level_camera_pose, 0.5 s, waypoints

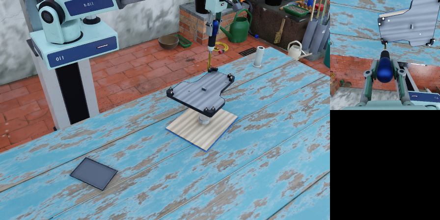R 190 501 1079, -2 100 2, -72 0 -70, 34. Base. Camera 878, 0 65 76, 100 0 0
R547625520498600502428500430034 B500500500

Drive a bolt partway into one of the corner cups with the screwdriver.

R548625519498600502428500430000
